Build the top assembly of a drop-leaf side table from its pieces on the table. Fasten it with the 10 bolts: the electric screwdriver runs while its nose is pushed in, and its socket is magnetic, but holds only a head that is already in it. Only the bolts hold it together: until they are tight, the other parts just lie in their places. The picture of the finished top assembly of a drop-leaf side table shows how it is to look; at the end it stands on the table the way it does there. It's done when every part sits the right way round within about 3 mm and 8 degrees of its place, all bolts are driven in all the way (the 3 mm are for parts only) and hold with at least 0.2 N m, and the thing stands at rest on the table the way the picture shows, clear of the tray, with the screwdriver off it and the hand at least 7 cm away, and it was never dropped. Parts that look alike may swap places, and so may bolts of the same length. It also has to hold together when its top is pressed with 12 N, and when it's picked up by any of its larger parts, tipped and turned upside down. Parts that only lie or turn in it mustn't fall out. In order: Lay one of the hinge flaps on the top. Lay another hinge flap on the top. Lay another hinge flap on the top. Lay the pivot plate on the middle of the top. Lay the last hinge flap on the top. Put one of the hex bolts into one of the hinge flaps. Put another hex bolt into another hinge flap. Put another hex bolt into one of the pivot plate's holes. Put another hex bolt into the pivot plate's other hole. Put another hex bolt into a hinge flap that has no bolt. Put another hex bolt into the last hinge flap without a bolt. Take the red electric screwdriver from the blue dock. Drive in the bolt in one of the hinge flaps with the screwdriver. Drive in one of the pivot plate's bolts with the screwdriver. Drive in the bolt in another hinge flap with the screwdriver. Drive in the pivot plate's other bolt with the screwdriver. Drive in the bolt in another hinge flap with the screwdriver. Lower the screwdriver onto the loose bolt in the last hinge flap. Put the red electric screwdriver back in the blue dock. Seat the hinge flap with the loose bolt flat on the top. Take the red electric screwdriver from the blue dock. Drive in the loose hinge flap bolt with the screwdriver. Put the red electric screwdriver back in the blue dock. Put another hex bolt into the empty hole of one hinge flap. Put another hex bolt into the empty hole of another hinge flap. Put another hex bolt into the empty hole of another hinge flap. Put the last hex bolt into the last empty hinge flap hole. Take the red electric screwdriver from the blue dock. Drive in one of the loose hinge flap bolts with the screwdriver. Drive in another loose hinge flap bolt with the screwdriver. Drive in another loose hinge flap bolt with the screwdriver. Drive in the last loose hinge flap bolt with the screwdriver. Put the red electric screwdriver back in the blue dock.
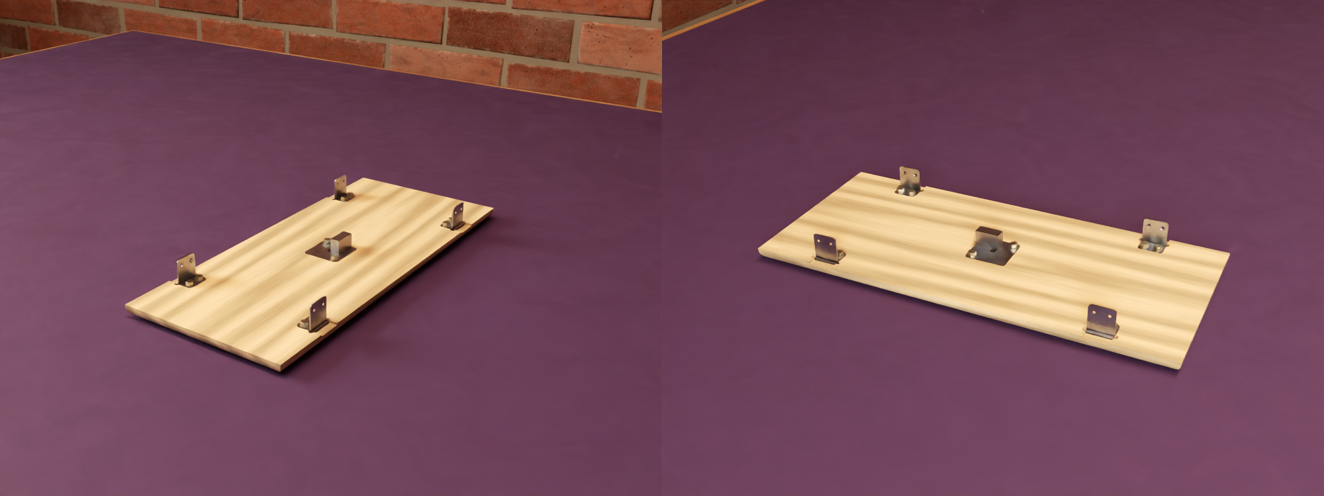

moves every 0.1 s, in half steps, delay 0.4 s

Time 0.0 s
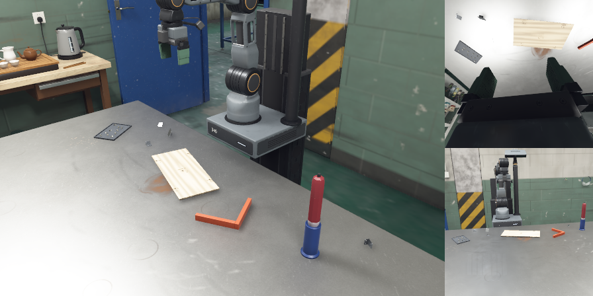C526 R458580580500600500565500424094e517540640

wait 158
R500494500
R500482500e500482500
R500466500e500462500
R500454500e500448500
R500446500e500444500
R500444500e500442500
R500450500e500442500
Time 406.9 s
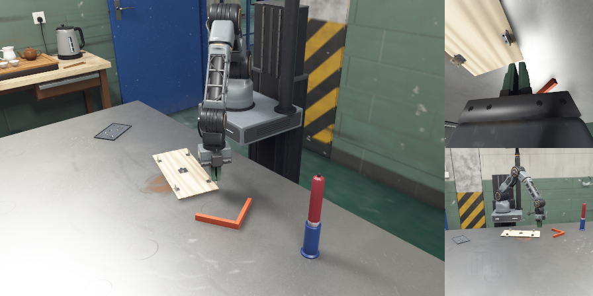C526 R487658522500600500599500511005e499545578

R423500571500566500500
R422504570500566500500
R422504570502566501500
R420498565502568501500
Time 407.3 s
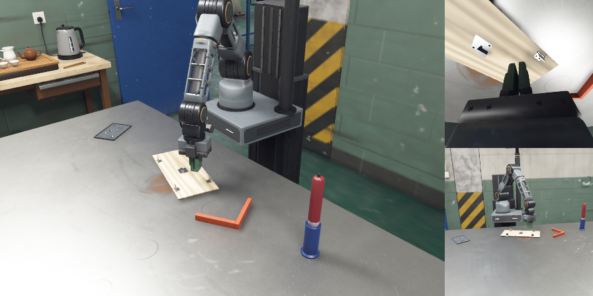C526 R474658535500600500594500467005e493542583

R423496559502564501500
R425498556502560501500
R437500549502550501500
R456500535500534500500
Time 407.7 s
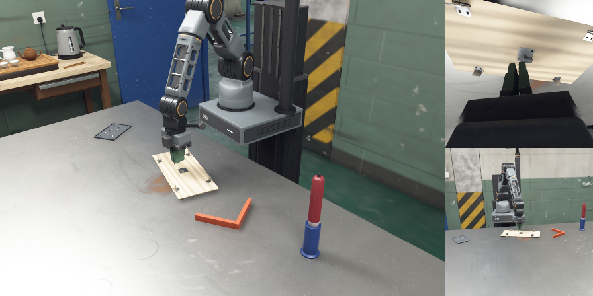C526 R457659550501600500566500425005e485539590

R477500519499520502500
hold
hold
R500500500
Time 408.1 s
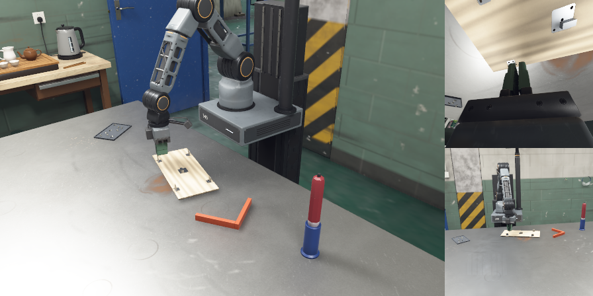C526 R442658562501600500528500404005e476539597

hold
hold
hold
hold
hold
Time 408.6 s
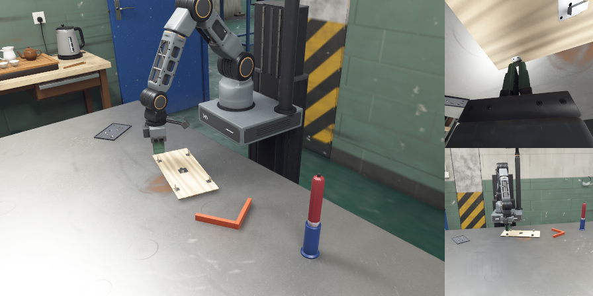C526 R441658563500600500525500403005e476539598

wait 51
R504500500
R508500502
R518502506
R523504509
R519514507
R512522503
R506526501
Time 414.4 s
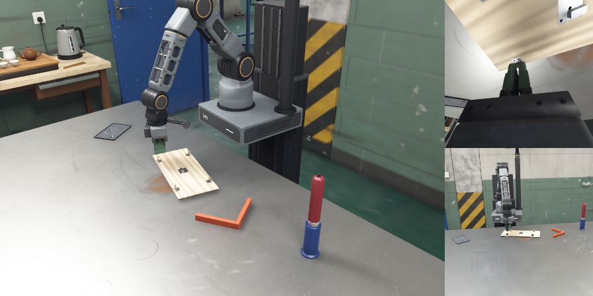C526 R442658564500600500525500403005e476539598

R502524501
R497516501
R497510501
hold
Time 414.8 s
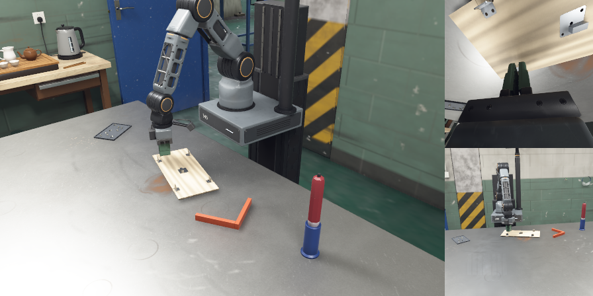C526 R446662565500600500525500403005e476540596

hold
hold
hold
hold
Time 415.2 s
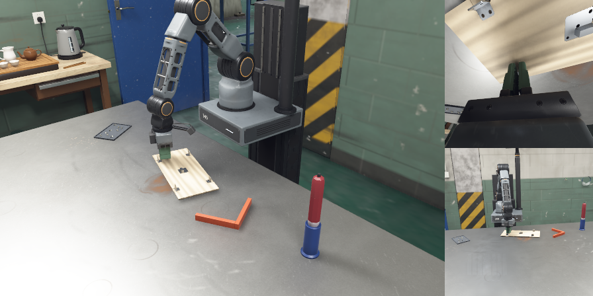C526 R445665565500600500525500403005e474541595

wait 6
R501498498
R501500498
hold
R500504500
R500504500
R500506500
R500506500
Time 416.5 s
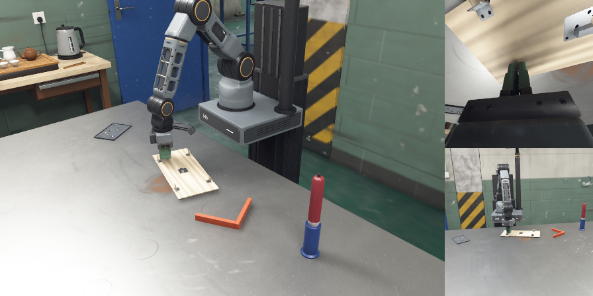C526 R446665565500600500525500403005e475541595

R500506500
R500508500
hold
R500500500
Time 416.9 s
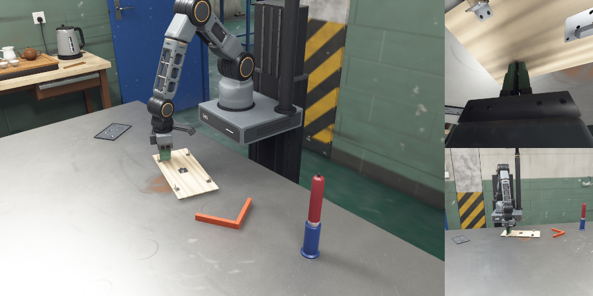C526 R446666565500600500525500403005e474542594

hold
hold
hold
hold
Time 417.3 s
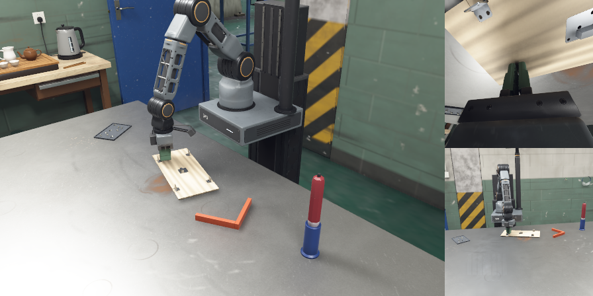C526 R446666565499600500525500403005e474542594

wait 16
R498500499
hold
hold
hold
hold
hold
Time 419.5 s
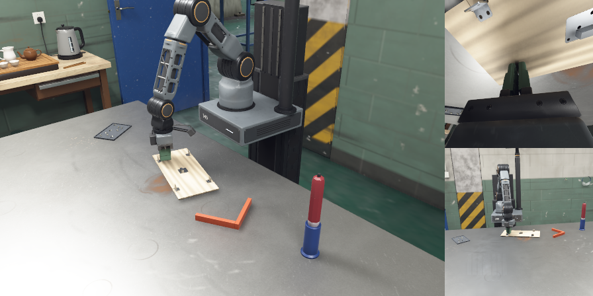C526 R445666564500600500525500403005e474542594

R498500499
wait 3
R499500497
R501500498
hold
R503500502
hold
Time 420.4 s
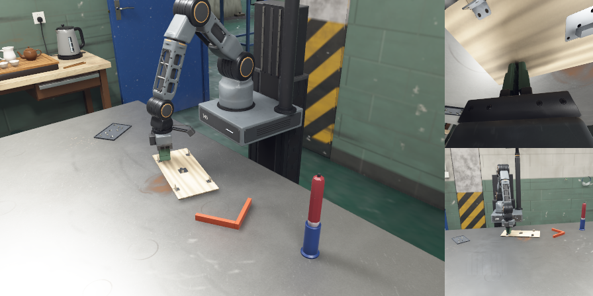C526 R445666564500600500525500403005e474542594

R499500502
hold
hold
hold
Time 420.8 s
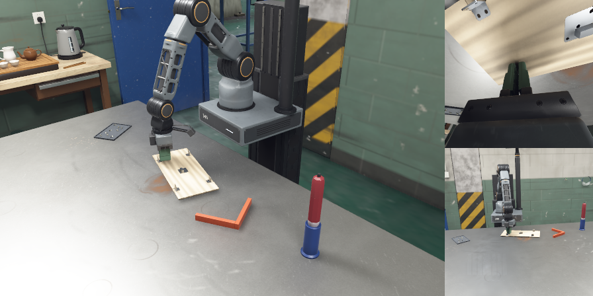C526 R446666564500600500525500403005e474542594

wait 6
R500502500
R500504500
R500506500
R500508500
R500500500
hold
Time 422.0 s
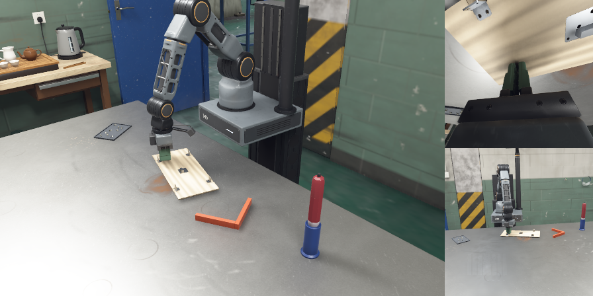C526 R445666564500600500525500403005e474542594

hold
hold
hold
hold
hold
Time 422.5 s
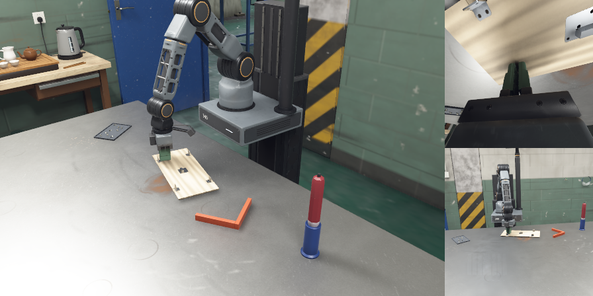C526 R445666564500600500525500403005e474542594

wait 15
R501500498
hold
R503500499
R502500504
R501500505
R498500503
R496498502
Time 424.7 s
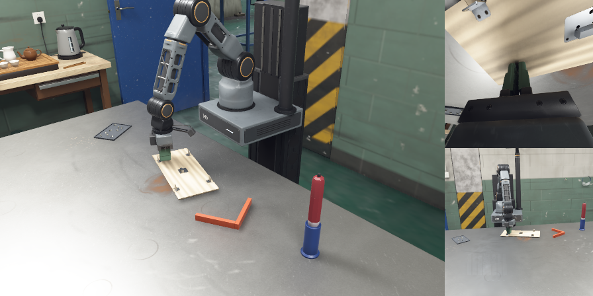C526 R446666564500600500525500403005e474542594

R496498500
hold
R499502497
hold
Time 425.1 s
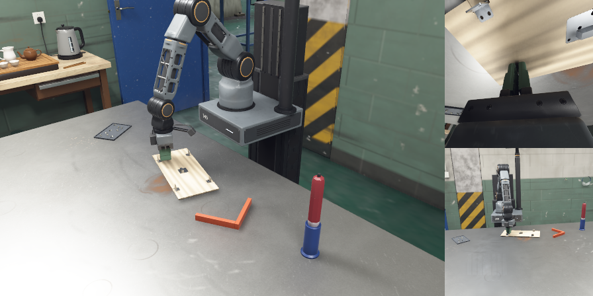C526 R445666565500600500525500403005e474542594

R500500496
R502500497
R503500499
R502500504
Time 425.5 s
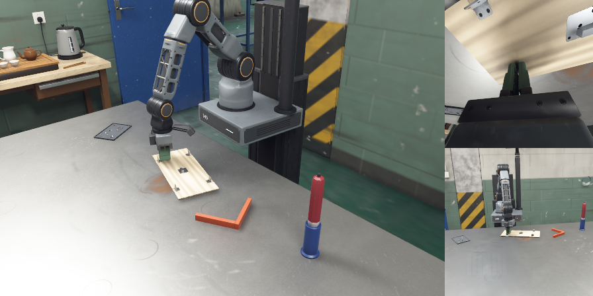C526 R445666565500600500525500403005e474542594

hold
R500500504
R498500503
hold
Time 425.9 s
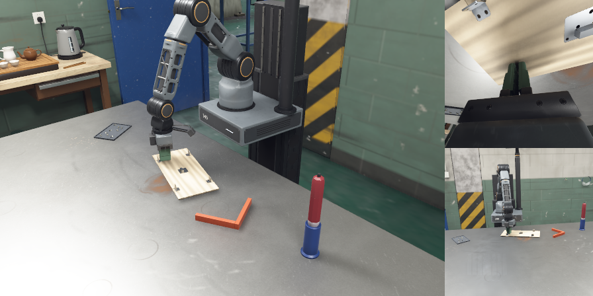C526 R445666564500600500525500403005e474542594

R497500501
R498500499
R499500497
hold
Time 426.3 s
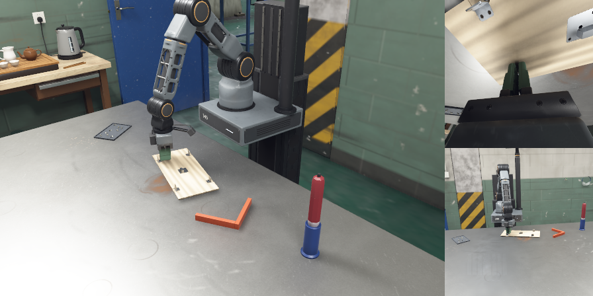C526 R445666565500600500525500403005e474542594

R501500498
hold
hold
hold
